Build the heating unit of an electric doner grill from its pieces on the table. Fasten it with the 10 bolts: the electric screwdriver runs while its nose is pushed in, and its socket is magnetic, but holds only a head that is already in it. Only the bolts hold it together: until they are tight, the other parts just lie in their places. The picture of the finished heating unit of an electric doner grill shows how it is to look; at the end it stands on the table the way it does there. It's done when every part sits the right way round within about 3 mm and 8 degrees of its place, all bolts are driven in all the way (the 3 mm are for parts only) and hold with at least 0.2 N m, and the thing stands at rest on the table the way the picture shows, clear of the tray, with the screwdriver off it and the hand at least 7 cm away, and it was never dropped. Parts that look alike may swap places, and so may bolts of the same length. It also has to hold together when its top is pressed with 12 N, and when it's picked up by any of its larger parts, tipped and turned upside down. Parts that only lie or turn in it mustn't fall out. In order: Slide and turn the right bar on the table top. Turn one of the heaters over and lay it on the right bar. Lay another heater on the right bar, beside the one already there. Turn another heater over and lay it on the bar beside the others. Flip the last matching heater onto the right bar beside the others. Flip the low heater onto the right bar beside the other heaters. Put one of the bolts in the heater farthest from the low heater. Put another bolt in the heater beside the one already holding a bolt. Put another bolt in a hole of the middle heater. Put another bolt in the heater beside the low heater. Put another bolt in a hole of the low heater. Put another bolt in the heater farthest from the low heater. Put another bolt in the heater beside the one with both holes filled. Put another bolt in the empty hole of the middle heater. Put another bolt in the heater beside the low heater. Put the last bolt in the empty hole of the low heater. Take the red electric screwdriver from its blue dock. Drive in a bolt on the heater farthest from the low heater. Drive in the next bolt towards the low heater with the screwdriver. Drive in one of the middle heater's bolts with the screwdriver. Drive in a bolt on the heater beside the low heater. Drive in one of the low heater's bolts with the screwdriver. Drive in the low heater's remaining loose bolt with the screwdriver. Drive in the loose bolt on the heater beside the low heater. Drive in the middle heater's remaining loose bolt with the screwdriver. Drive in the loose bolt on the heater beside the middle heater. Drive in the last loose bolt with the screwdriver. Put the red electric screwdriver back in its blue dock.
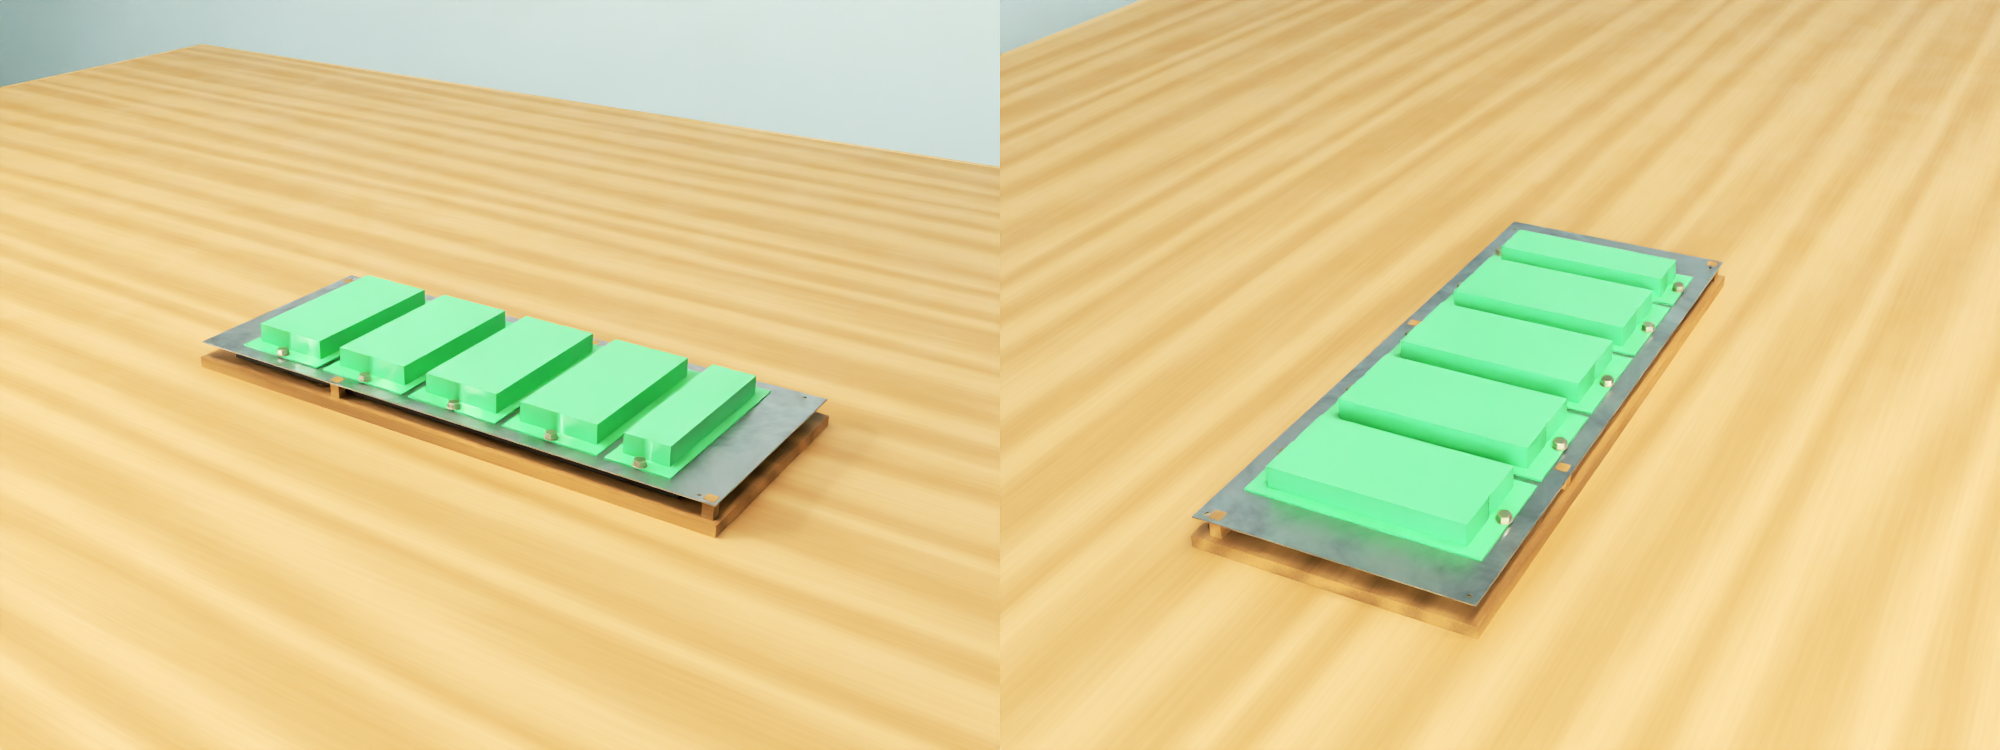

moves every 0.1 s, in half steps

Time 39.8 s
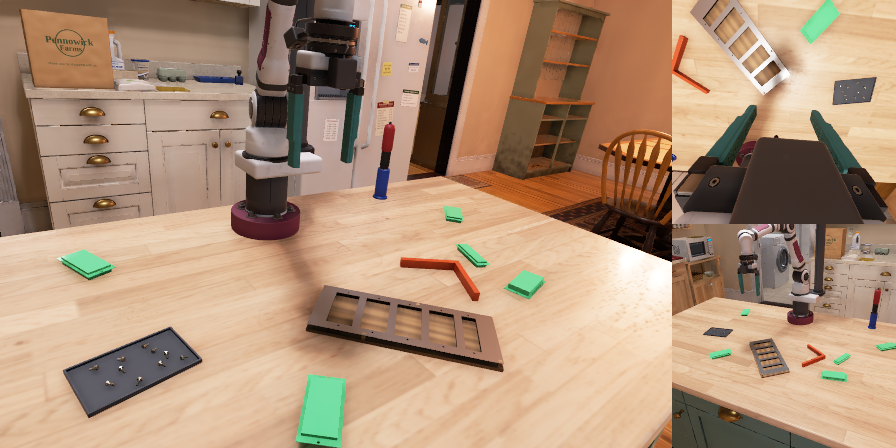C523 R499535397500600501419501441080

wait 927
R502502500
R510516500500508500500
R521534501500516500460
R535556502500524500460
R549572500500530500460
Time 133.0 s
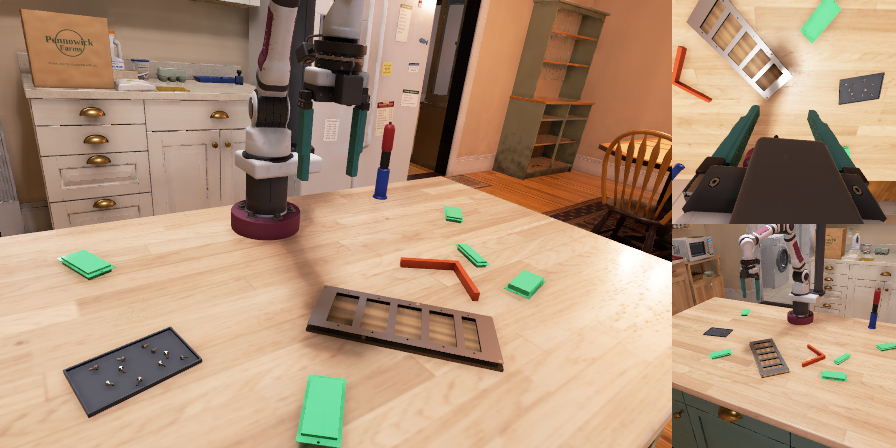C523 R503542397500600501414500450064

R556582501500534500463
R558584502500536498500
R556584503500536498500
R554584503498538499500
R554584503498538499500
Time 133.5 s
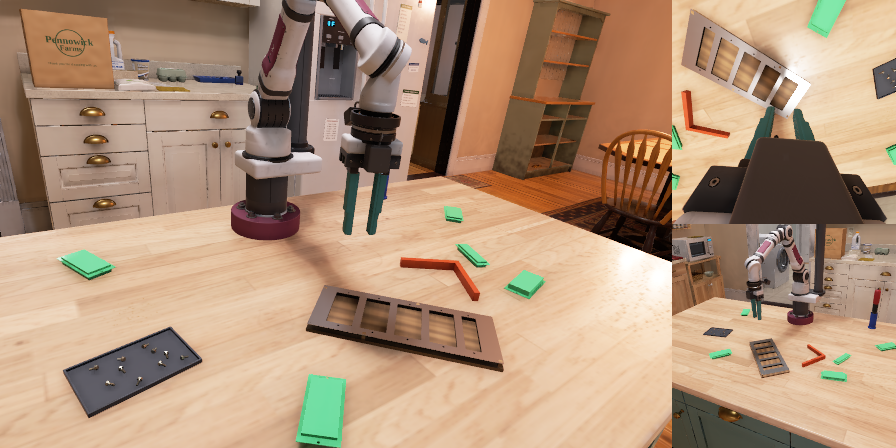C523 R517563398499600501402499479027

R557586505500536498500
R556586503500536498500
R554584501497536497500
R549580500497534497500
R545574499500530498500
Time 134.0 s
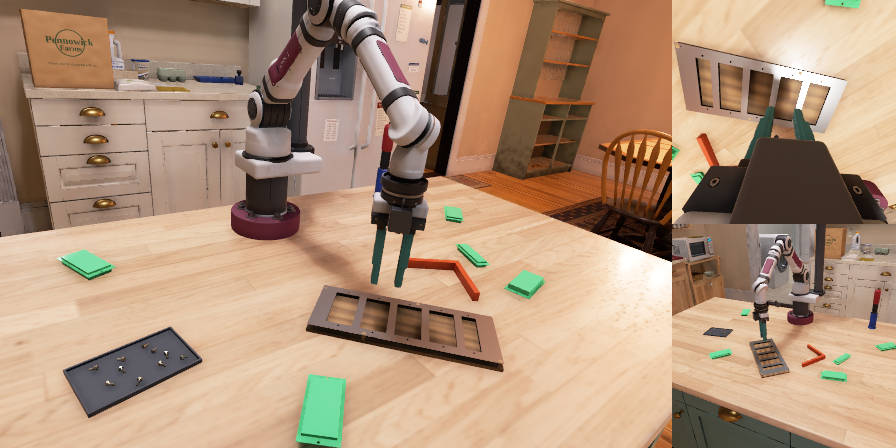C523 R531585398499600501401499510027

R531560501500520498500
R516544500
R504524501
hold
hold
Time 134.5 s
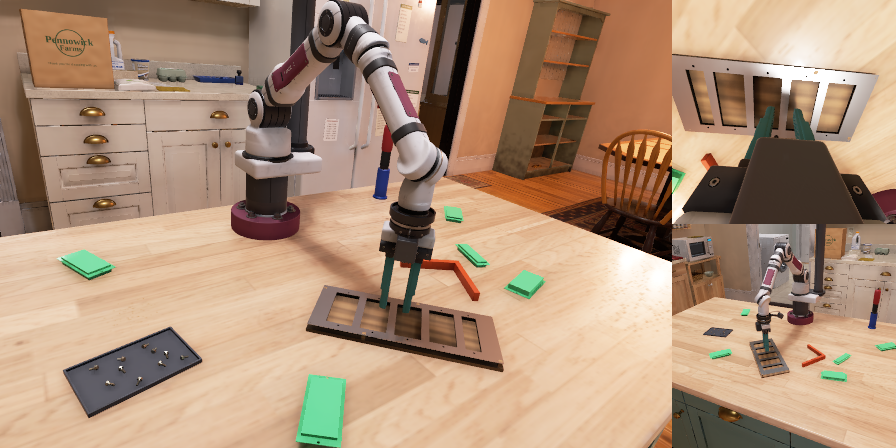C523 R535595398500600500402500519027

hold
hold
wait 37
R500508500
R500516500
R500520500498500499500
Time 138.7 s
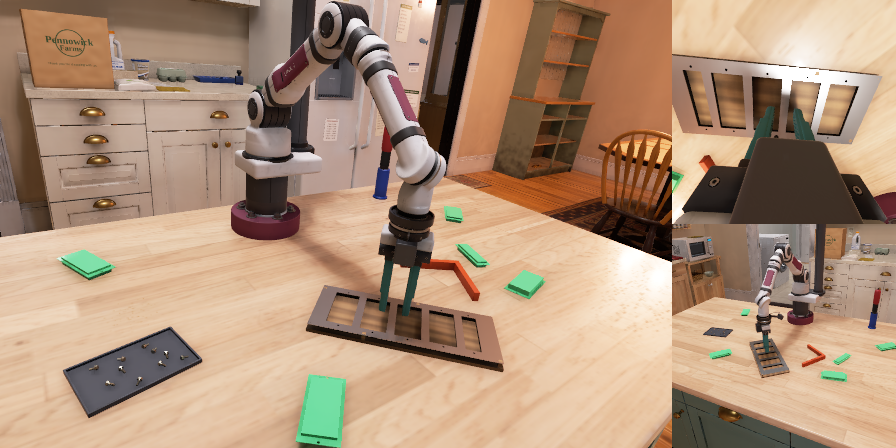C523 R535597398500600500402500519027

R500520500
R500518500
R500514500
R500510500
R500508500
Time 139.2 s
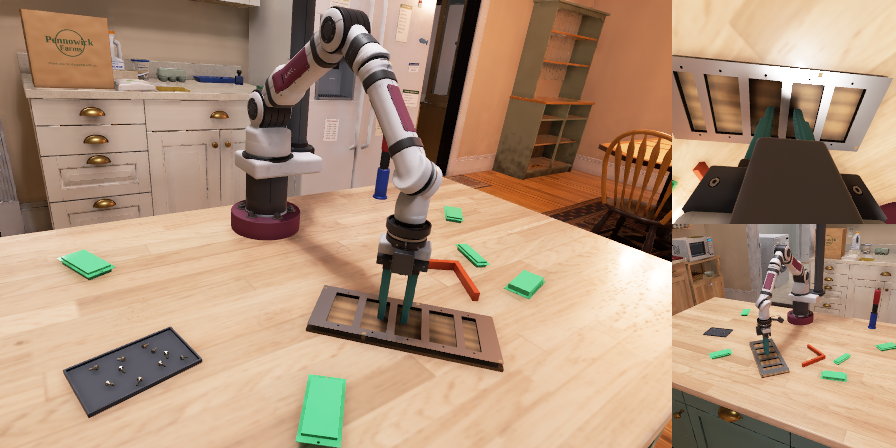C523 R535601398501600499402501519027

R500506500
R500504500500500500473
hold
hold
hold
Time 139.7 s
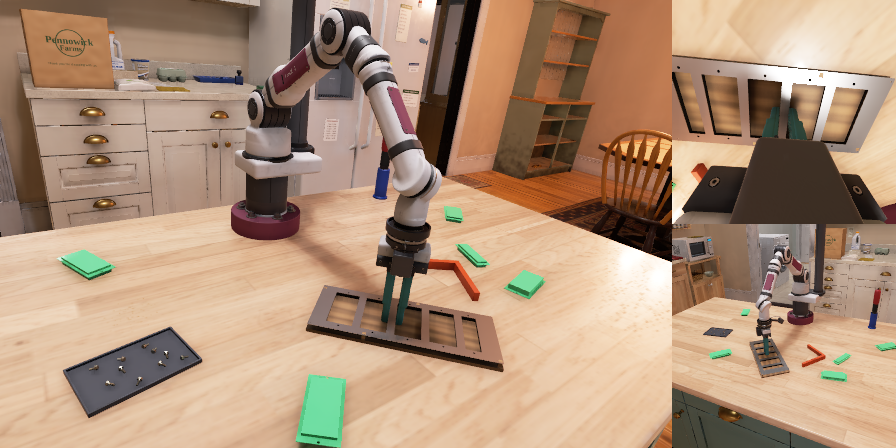C523 R535602398501600499402501519012

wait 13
R500498500
R500492500500502500500
R499490502500510500500
R491490506500524500500
R486494512500538500500
R481490517502550500500
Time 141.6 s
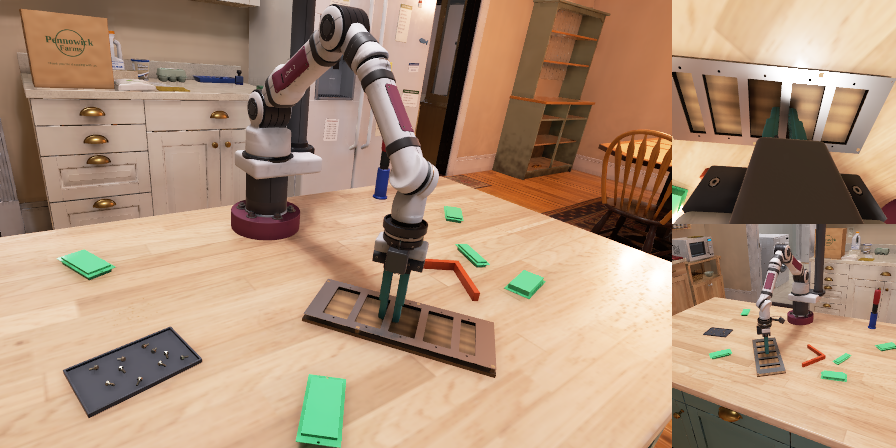C523 R533601400500600499406501534013

R480490519502560500500
R478492520502562500500
R480494519500558500500
R483496516500546500500
R490498511500532500500
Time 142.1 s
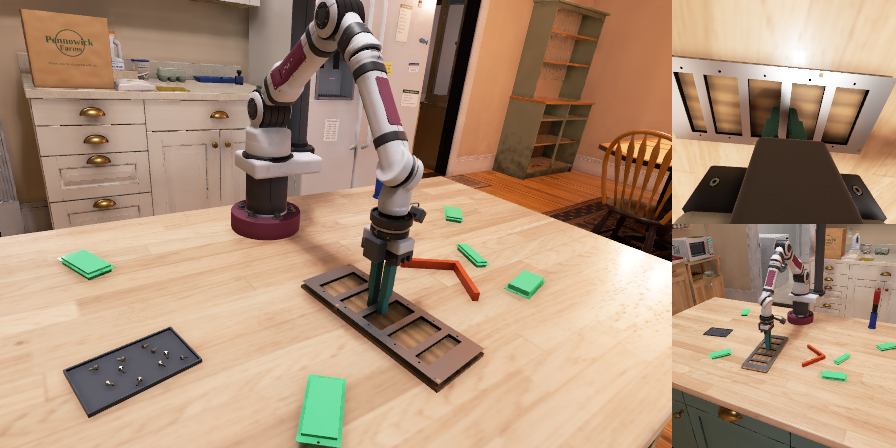C523 R529600404500600499435501576013

R495504505502516501500
R497506503502506501500
hold
hold
R500498500
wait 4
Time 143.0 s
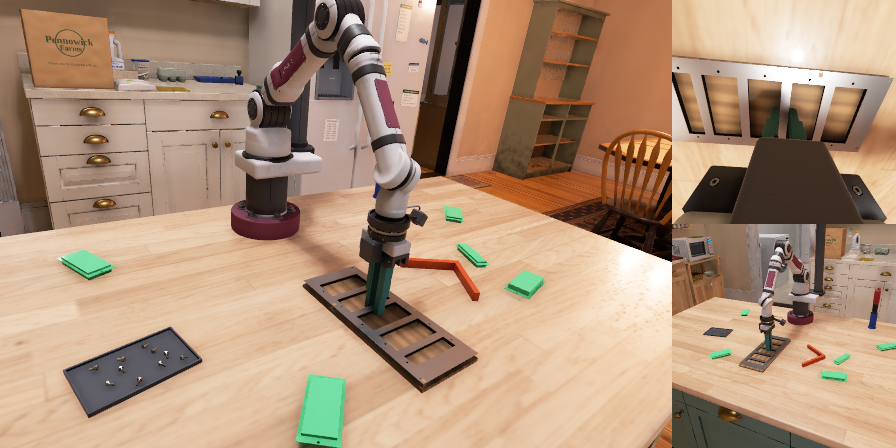C523 R528601405500600500440500580012

hold
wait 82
R500504500500502500514
R500504500500502500511
hold
R500500500
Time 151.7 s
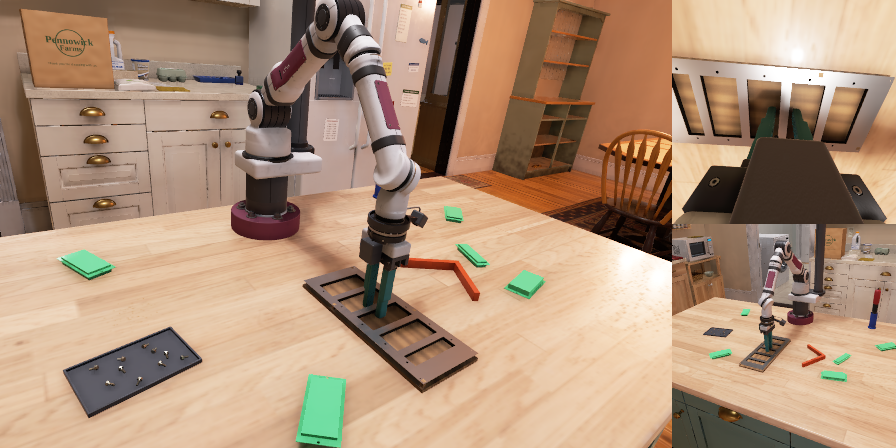C523 R528602405499600500441500581023

hold
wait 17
R500488500
R500470498
R495462481491492504500
R491466453478478512540
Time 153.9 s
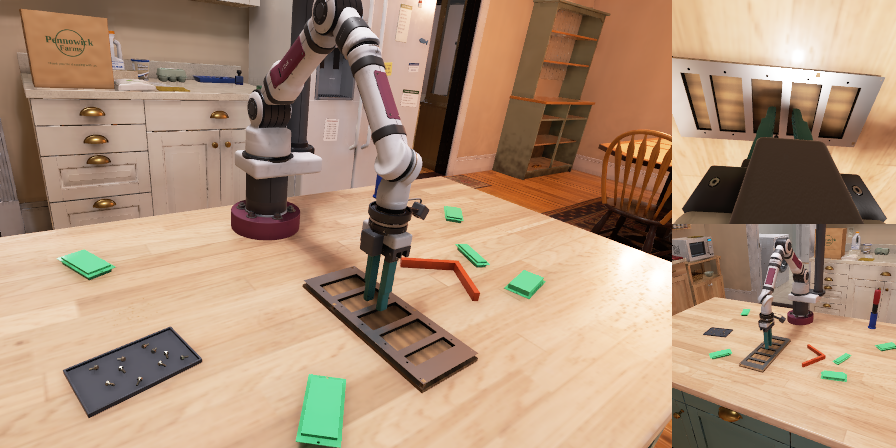C523 R527597403499600498439501579023

R483478430467464518540
R475486415458454523540
R470494413456452523540
R471496416458456523500
R474498426464462519500
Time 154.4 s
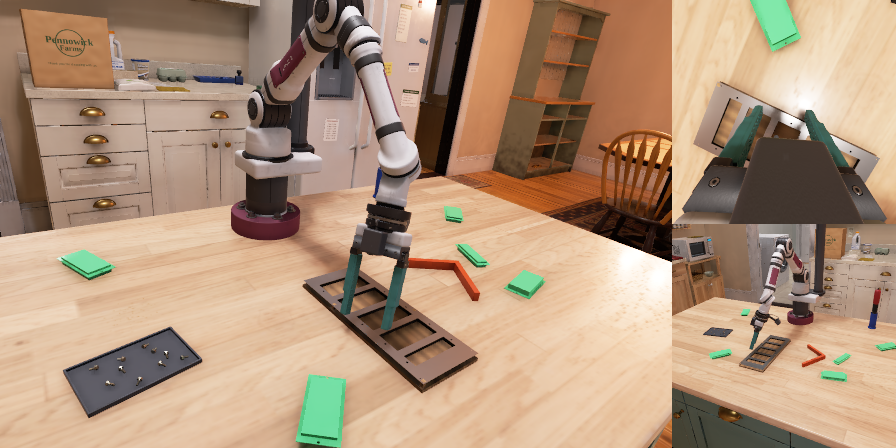C523 R521593383488592463414509550066

R476496434467466518500
R474496443471470515500
R472498445475474514500
R471500449476476512500
R471500449476476512500
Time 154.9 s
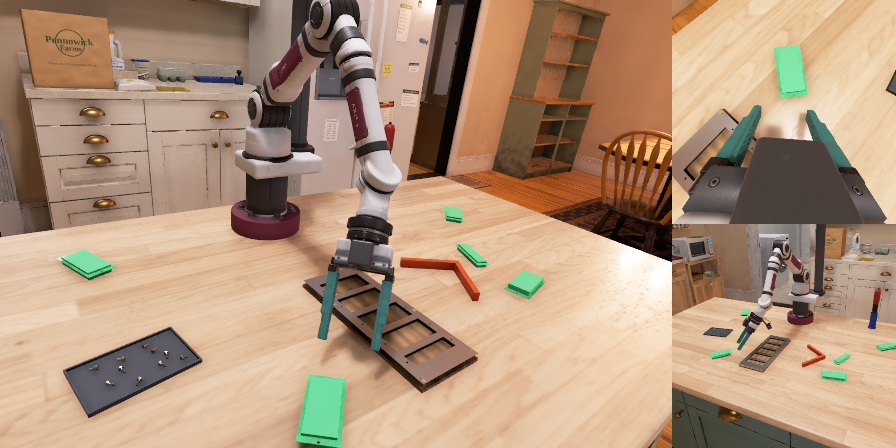C523 R514593368490579439403506524066

R473498455476476512500
R472498460478476512500
R479510472483482508500
R488524486491490504500
R497524495
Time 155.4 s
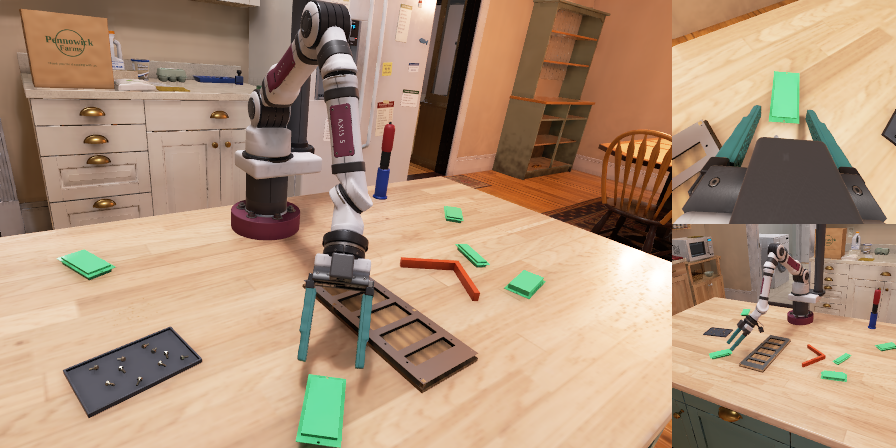C523 R508595359496568427400501507066

R500514498
R500504500498500500500
hold
hold
hold
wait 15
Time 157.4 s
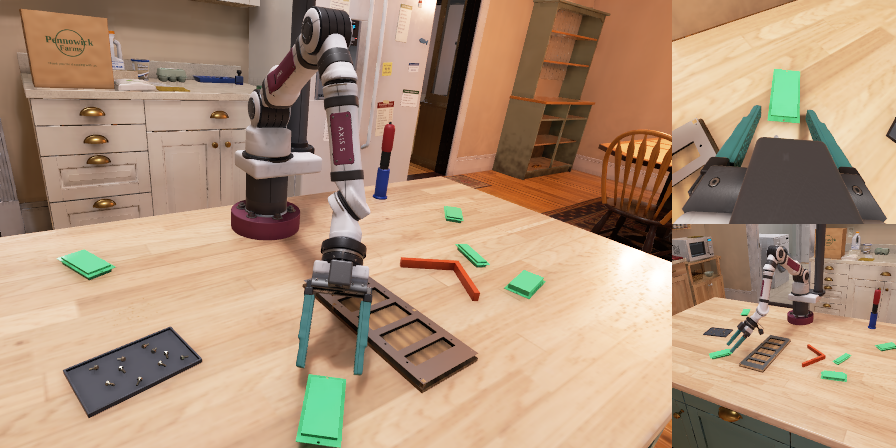C523 R508596359496567426400501506066

R499504502
R500510508
R500516508
R499516504
R498516500
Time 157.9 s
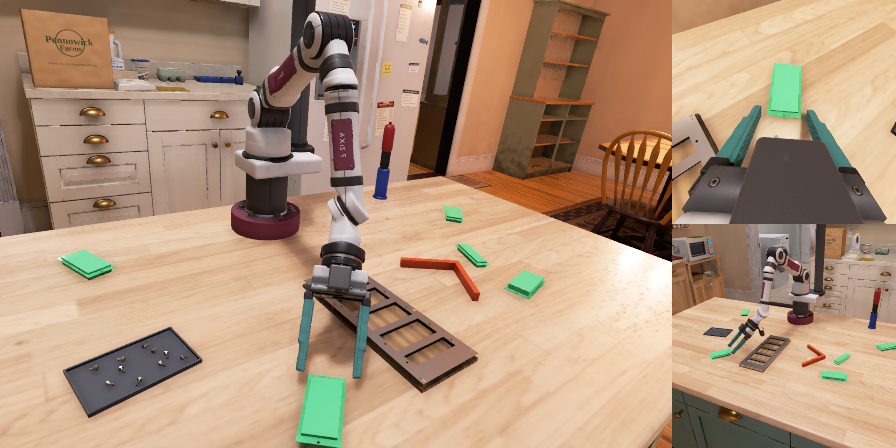C523 R508599360496567426400501506066

R500514500
R500510500
R500506500
R500504500
R500502500500500500460
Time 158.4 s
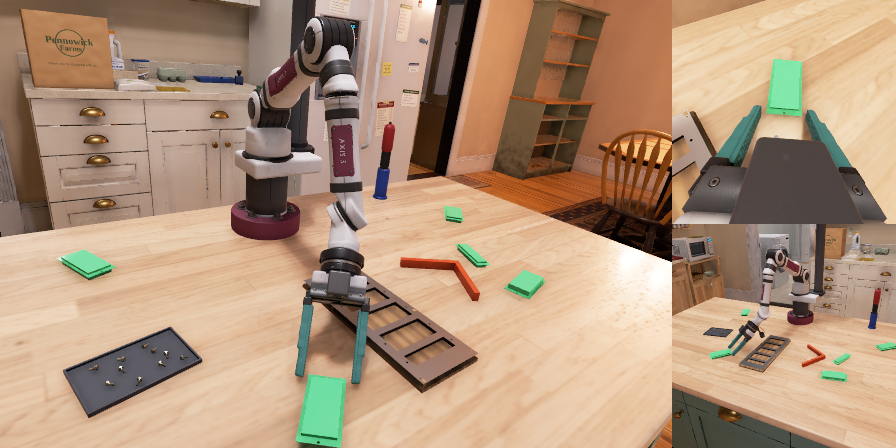C523 R508601360496567426400501506066

R500502500500500500460
R500502500500500500460
R500500500500500500490
R500500500500500500490
R500500500500500500490
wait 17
R500492500
R501470498
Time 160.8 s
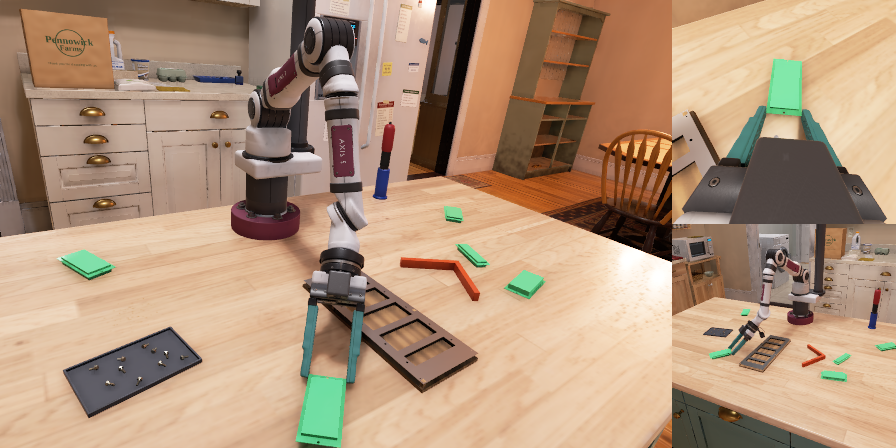C523 R508601360496567426400501506052

R498446499503502497500
R492428508513506493500
R486430520521510487500
R488446526525510484500
R490468527525510484500
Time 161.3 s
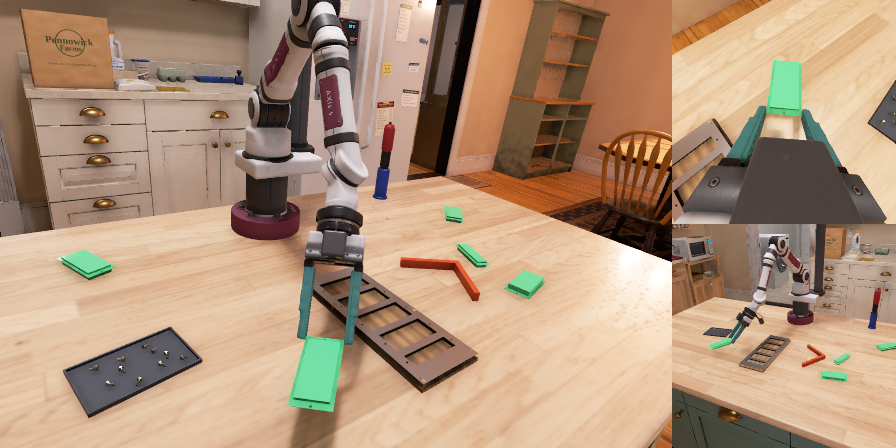C523 R506586364498577436401507512052

R493482522521510485500
R494488518518508487500
R493490514514506490500
R493488512512506491500
R493490514513506493500
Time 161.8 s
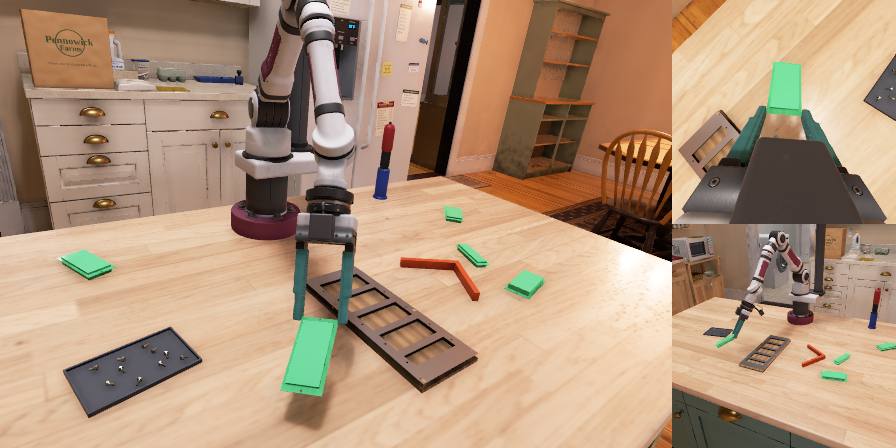C523 R504583369502586449403515521052

R496488516514506490500
R494488518516506490500
R493490520518508487500
R488488526525510484500
R482486535534514477500
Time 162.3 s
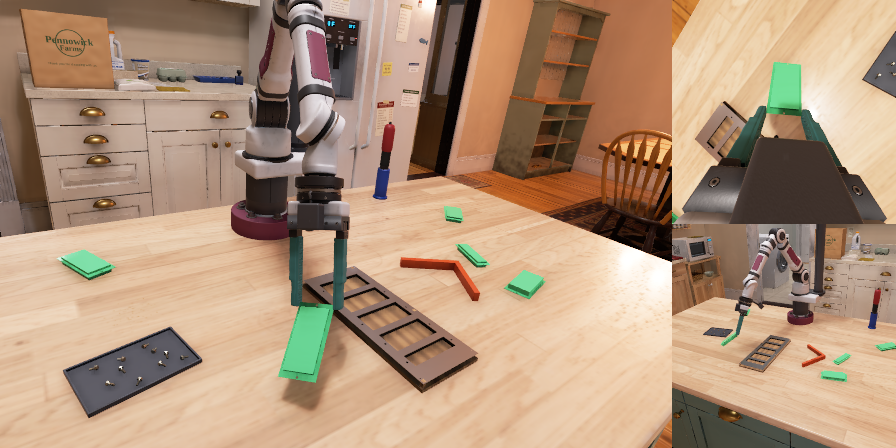C523 R502580374509593464407521531052

R477484549546518470500
R475482558555522464500
R474480560558524459500
R471480559560526459500
R473484558562526460500
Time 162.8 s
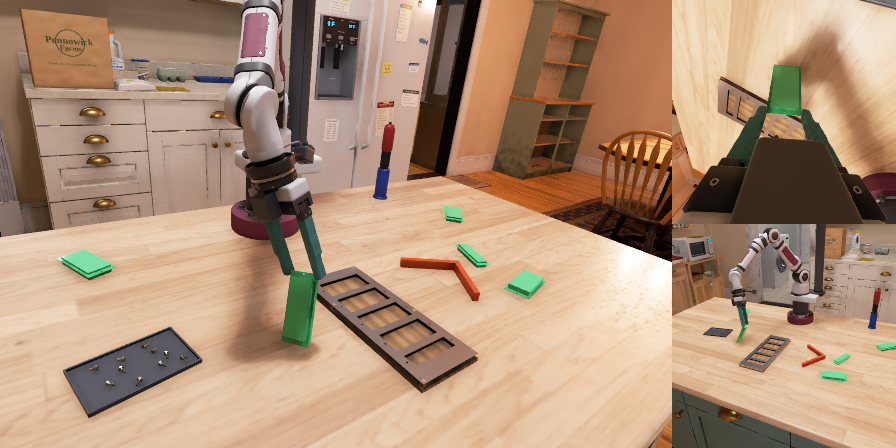C523 R496575388537593503424528559052

R475488560562526460500
R474492562560526460500
R470494563560524460500
R468498563560524460500
R471506557555522466500
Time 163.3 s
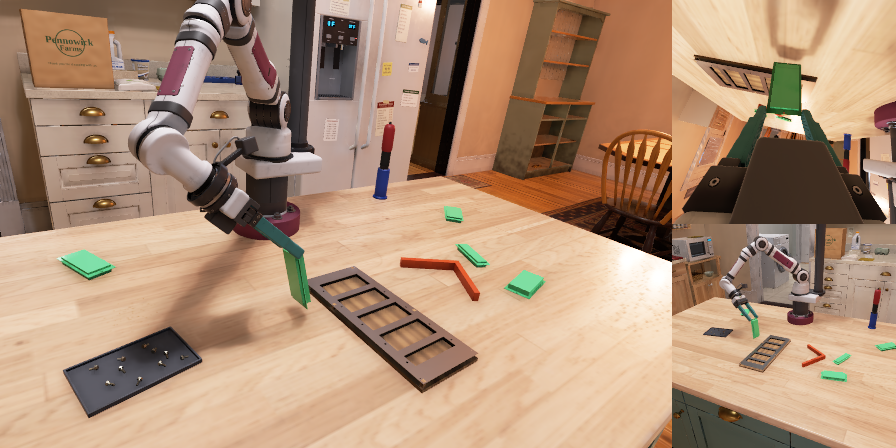C523 R489573403570563533448513585052

R480522544543516475500
R486532528527508485500
R483532508513504493500
R475530492
R465528482
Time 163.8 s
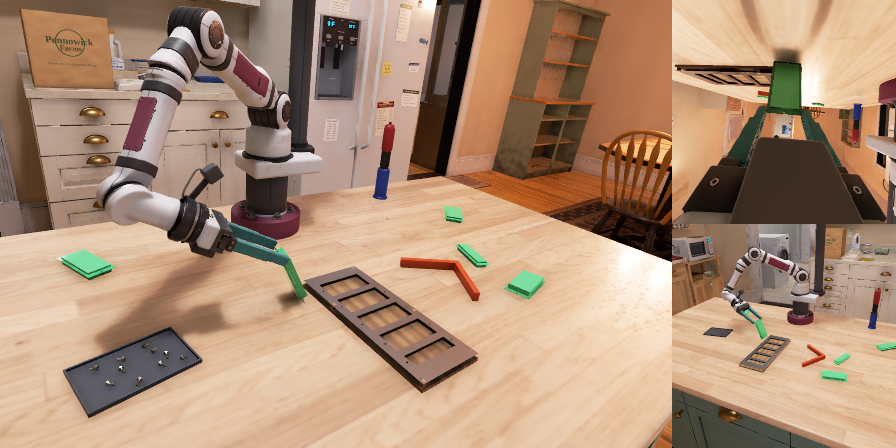C523 R484579408581545539456500590052

R457530478
R457538478
R460542479
R465546482
R470548485
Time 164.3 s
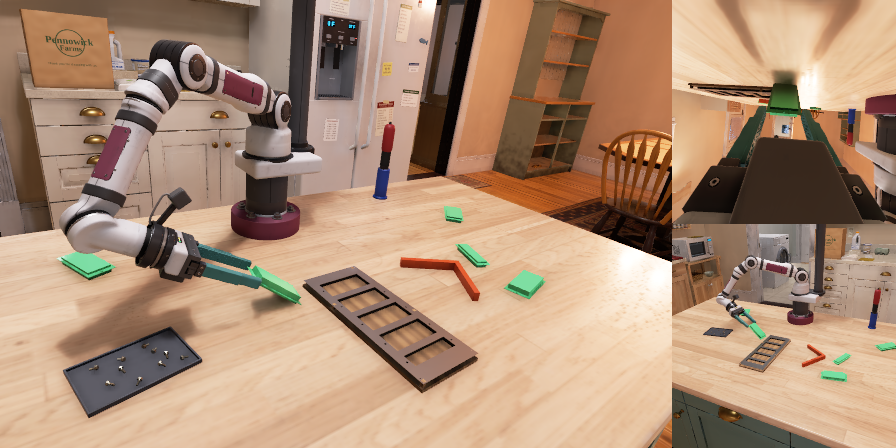C523 R474588403581544539456500590052

R472554488
R477554489
R484548492
R488534495
R493518498
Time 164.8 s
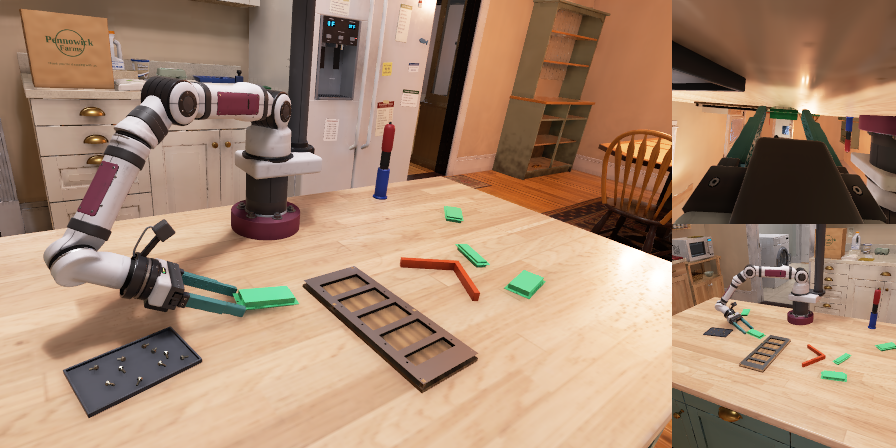C523 R469600400581544539457500590052

hold
hold
hold
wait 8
R500502500500500500514
R500502500500500500509
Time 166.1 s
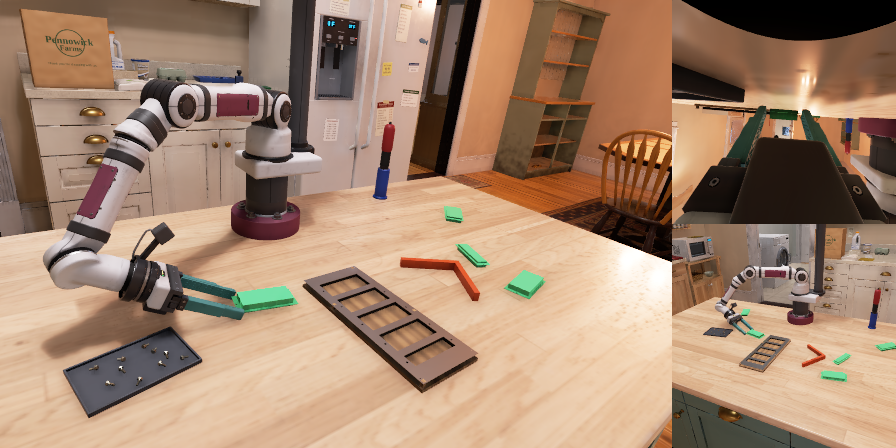C523 R468601400581545539457500590053

hold
hold
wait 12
R500498500
R498484499
R498468499
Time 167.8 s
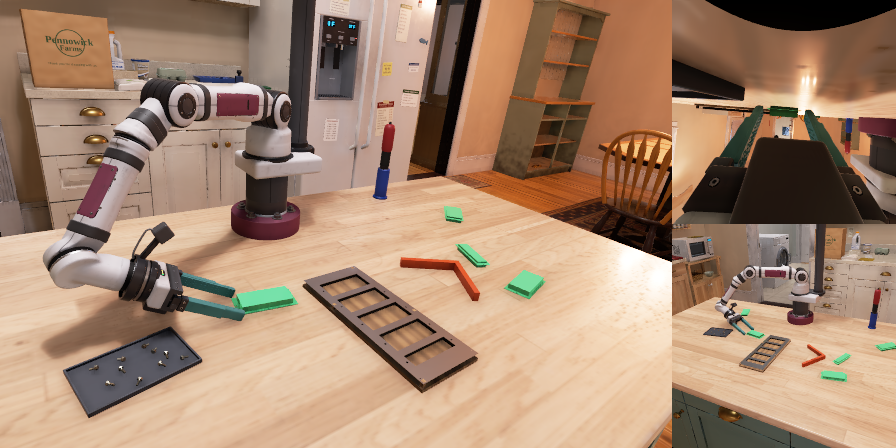C523 R468600400581545539457500590061

R502466501495500512500
R510474506489500523497
R514482507484498535507
R516488508480498544500
R519490510476498551500
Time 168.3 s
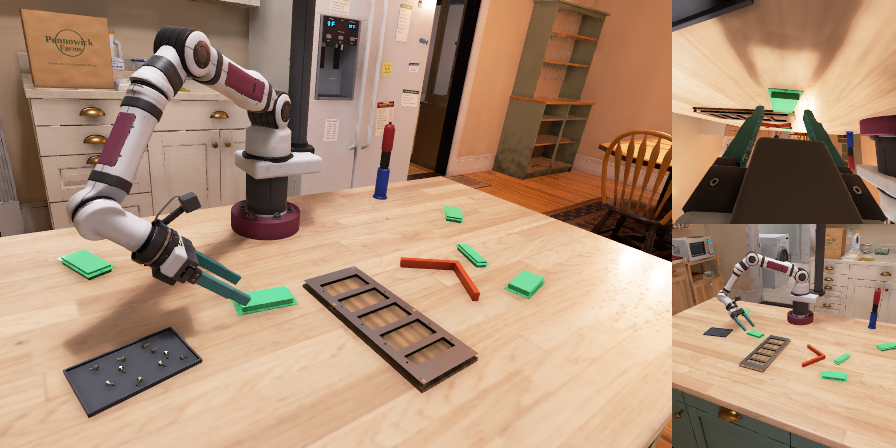C523 R471594401568566533456500590058

R519490510473500556500
R519492510473500556500
R519492512475500556500
R517494510476498553500
R515494509477498549500
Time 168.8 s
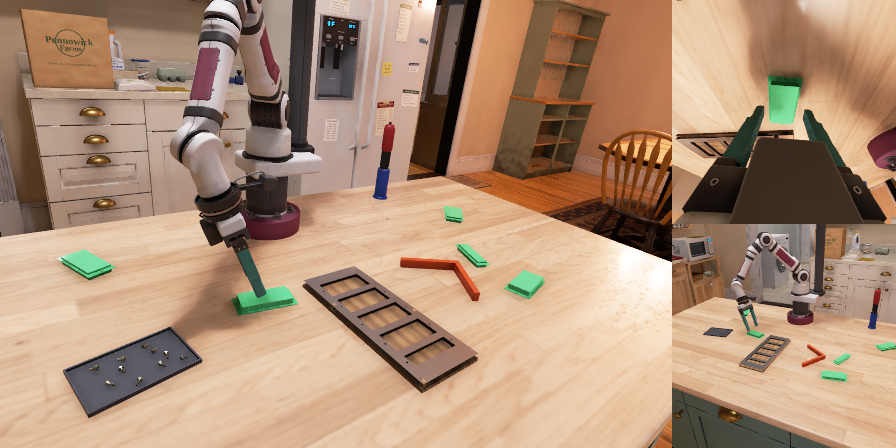C523 R475593404527595513456500590058

R514496507479500542500
R512498505482500535500
R509512504489500523500
R505524503495500512500
R500522502
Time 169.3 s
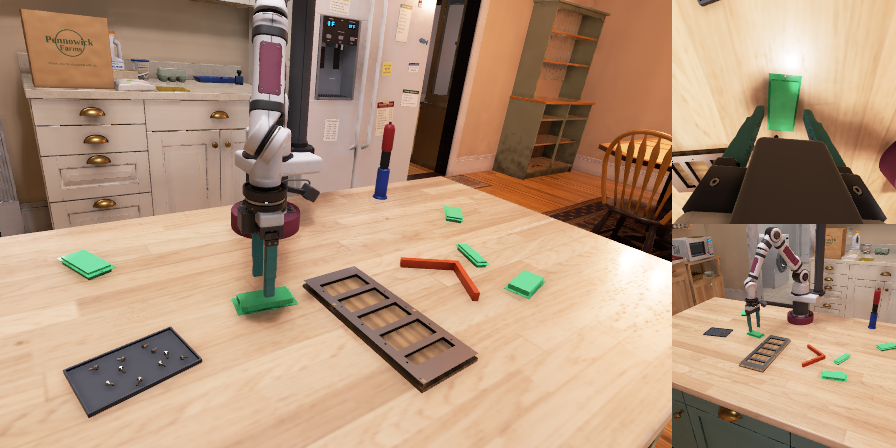C523 R478595405500600500456500590058

hold
hold
hold
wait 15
R502502500
R506508499498500500500
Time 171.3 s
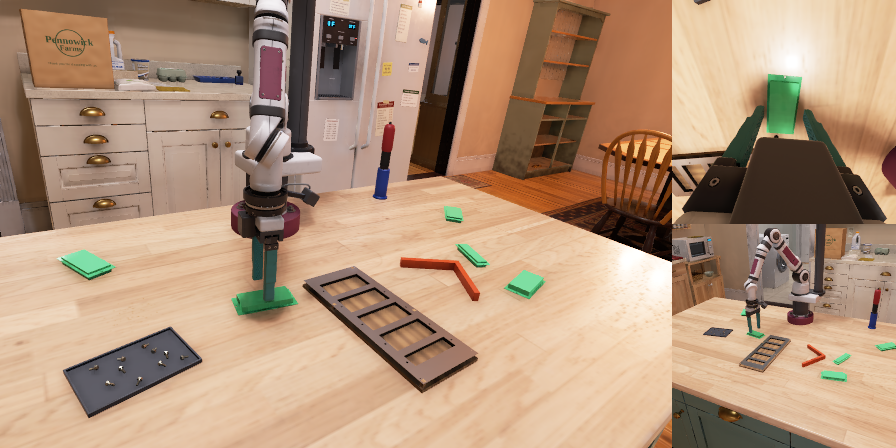C523 R478596405500600500456500590058

R508514500
R506516501
R502516500
R500514500
R500510500
